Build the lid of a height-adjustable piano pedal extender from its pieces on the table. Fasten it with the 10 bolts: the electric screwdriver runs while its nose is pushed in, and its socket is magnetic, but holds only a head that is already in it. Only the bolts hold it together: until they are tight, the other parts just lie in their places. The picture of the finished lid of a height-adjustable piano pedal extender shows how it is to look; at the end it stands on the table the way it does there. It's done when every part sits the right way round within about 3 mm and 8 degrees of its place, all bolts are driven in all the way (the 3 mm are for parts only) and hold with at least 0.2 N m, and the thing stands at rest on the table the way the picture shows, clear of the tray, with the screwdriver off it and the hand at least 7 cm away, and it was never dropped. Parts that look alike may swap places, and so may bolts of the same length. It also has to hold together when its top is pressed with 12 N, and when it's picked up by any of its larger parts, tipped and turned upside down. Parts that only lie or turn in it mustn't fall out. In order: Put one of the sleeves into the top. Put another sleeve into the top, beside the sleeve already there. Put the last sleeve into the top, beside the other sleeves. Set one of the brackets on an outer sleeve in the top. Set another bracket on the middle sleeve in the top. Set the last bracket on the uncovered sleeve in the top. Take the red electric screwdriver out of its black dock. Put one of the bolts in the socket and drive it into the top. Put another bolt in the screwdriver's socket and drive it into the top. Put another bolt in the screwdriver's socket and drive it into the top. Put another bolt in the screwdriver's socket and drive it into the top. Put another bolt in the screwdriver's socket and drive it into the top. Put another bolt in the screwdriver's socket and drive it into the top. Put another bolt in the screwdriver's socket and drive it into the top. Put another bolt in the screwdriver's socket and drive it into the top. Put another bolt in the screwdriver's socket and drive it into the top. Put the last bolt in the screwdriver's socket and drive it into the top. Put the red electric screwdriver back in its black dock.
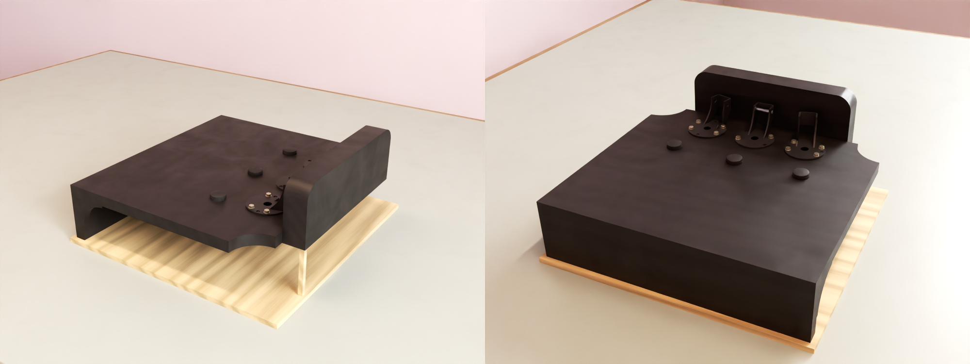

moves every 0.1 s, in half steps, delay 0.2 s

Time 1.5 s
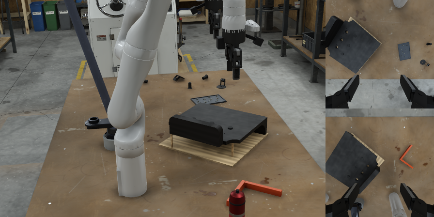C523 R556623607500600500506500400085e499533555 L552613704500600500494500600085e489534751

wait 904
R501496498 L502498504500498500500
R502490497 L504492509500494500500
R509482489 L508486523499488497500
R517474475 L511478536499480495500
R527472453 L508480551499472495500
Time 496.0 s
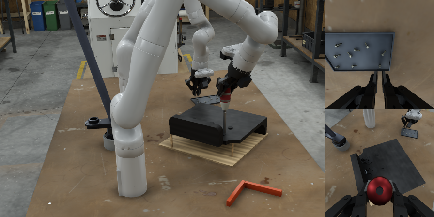C523 R553645626469581549585500553037e512537578 L537696763491595531404500473010e518547741

hold
R499508502
R497508501
hold
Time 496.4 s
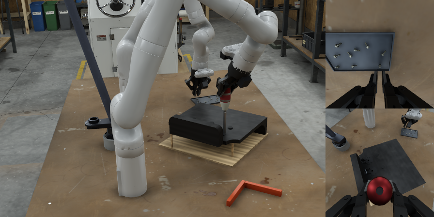C523 R553645626469581549585500553037e512537579 L537696763491595531404500473010e518547741

hold
R498508499500500500500
hold
hold
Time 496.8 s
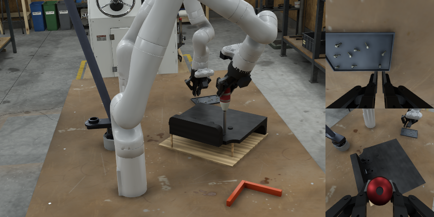C523 R553645626469582549585500553037e511537579 L537696763491595531404500473010e518547741

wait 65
R497506501 L500504500
R499504502 L500508500
R499498502 L498512499
R500494500 L498512499
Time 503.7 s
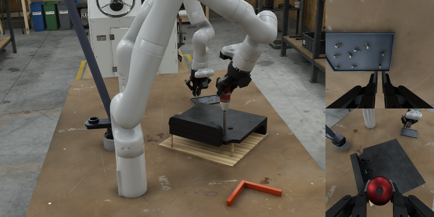C523 R553645626470582549585500553037e511537578 L537697763491595531404500473010e519547741

R500490500 L498512499500498500500
R500484500 L500510500
R500476500 L500508500
R498472499
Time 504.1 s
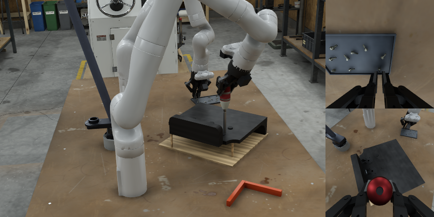C523 R553644626469582549585500553037e511537578 L537699762491595531404500472010e521548741

R498482499 L499504502
R499486502 L501502503
R502490501 L501504503
hold
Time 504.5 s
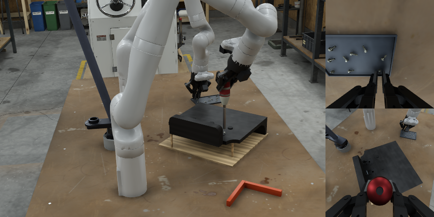C523 R552639626470582549585500553037e509536578 L537700762491595531404500472010e522549740

R500496500
L502504501500500500495
L502504501500500500495
hold
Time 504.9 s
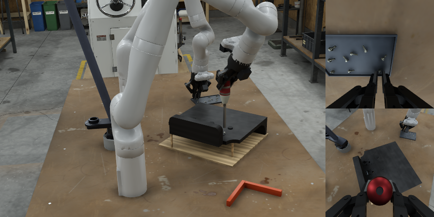C523 R553638626469582549585500553037e508536578 L537700762491595531404500472010e522549740

hold
hold
hold
hold
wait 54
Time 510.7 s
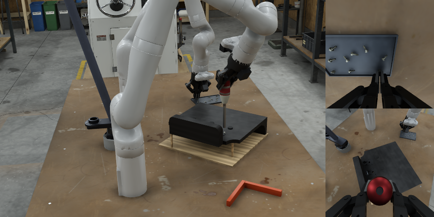C523 R552638626469582549585500553037e508536578 L537700763491595531404500472002e522549740

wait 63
R500492500 L500498500
R503486499 L500492500
R503474506503502499500 L506478494495504501500
R504462516505502499500 L511468488489508503500
R509452533508504498500 L524464479484510504500e464486563
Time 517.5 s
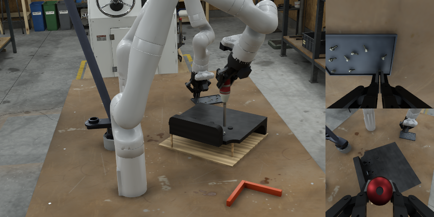C523 R553637626470582549585500553037e508536578 L537699762491595531404499473002e522549741

R517450547511506497500 L536470470477514508500e473498584
R521462565515508497500 L548478461473518507500e489514588
R522480582516510496500 L555494453470518508500
R520498594518512497500 L562504448468520507500
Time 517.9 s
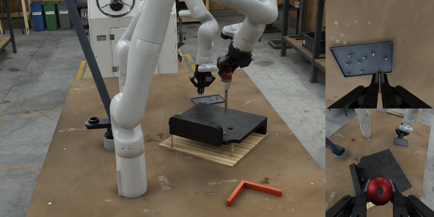C523 R555627634473579556587495549037e505535577 L543692757490598519402493482002e514546752

R520506599519512495500 L563510446467520506500
R522512595519512495500 L564512444465520505500
R523514596519512495500 L565512443466520504500
R526522595519512495500 L565512443465520501500
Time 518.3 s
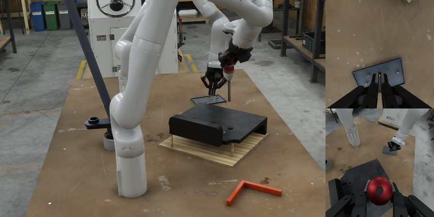C523 R560627654480571567590486541037e507536580 L556693746486599499401486499002e518553767

R523532594519512495500 L563512442466520499500
R521538588518512497500 L560512440466520499500
R520544578518512497500 L557506433467520497500
R519548568518510497500 L549498438468518496500
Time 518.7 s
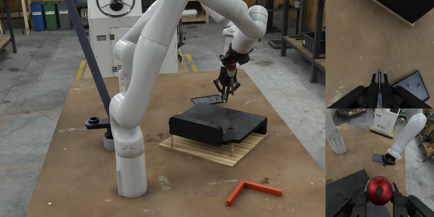C523 R565632675488562578592478532037e514539585 L569695734484596477402488518002e527567779

R518550557515510497500 L540486442469516494500
R516544541511508497500 L526478455474512497500
R510536527 L514472464481508496500
R507526516503502499500 L505474475488506498500
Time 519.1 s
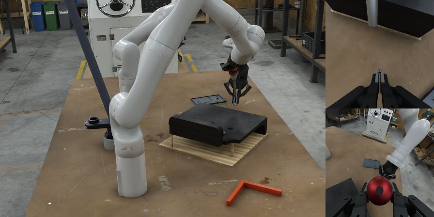C523 R569642689495553585594473522037e524545590 L579694721482589458405496532002e534580786

R504518509 L499480486
R501510505 L498488492
R500504504 L500492496
L499496497
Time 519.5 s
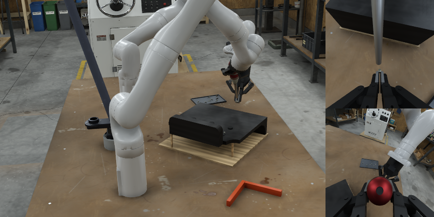C523 R571647693496551586594472521037e529549593 L580689717481586453407499536002e534583788

R502498501501500498500
hold
hold
hold
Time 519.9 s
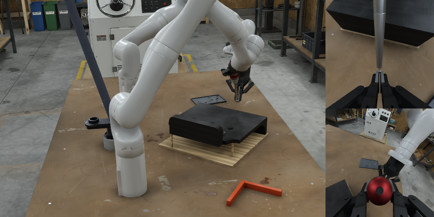C523 R571648693496551586594472521037e529550593 L580688716481586452407499536002e534582788

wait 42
L500498500
L498496499
L499494497
L500492496
L500492496
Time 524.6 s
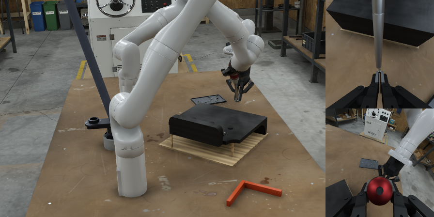C523 R571648693496551586594472521037e529550593 L579688716481586452407499536002e534582788

L500494496
L499494497
L499492497
L501492498
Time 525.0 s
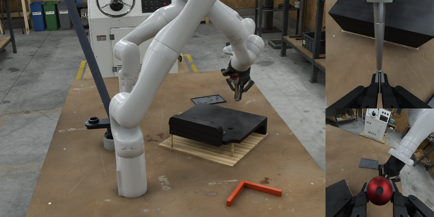C523 R571648693496551586594472521037e529550593 L579686715481586452407499536002e534581787

L500496500
L499496497
L499496497
hold
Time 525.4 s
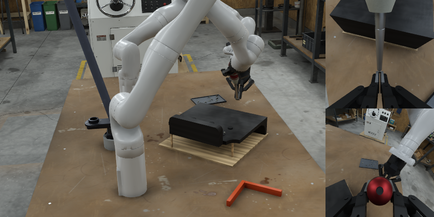C523 R571648693496551586594472521037e529550593 L579685715481586453407499536002e533580787

L500498500
L499496502498498499500
L497498501499496497500
L496500500499492497500
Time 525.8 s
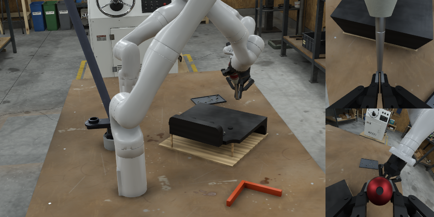C523 R571648693496551586594472521037e529550593 L579684714481586452407499536002e533580786

L498500496498492496500
R500498500 L501500498499496497500
L504500498501506503500
L505498499503514506500
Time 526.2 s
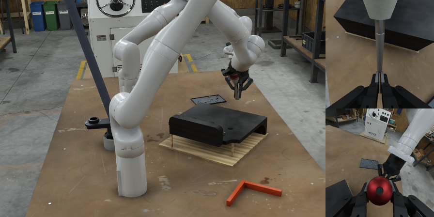C523 R571648693496551586594472521037e530550593 L579684714485586451405502532002e531578788

L502498501502516508500
L502498501501512505500
L499500502501502503500
L498500499499496497500
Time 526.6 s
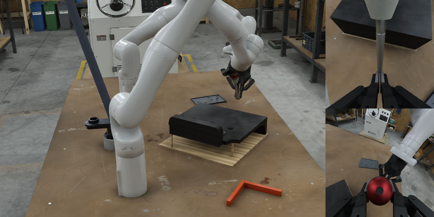C523 R571648693497551586594471520037e529550593 L580684714479586453408498539002e534581785

L497498501499492495500
L498496499
L498498499500496500500
L498498499500498500500
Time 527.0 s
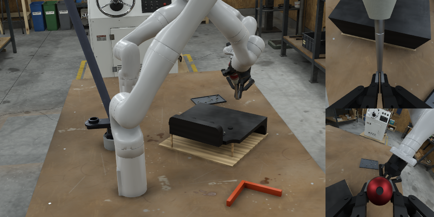C523 R571648693496551586594472521037e530550593 L579684714480586453407499538002e534580786

L500498500
hold
hold
R500500500500502500500
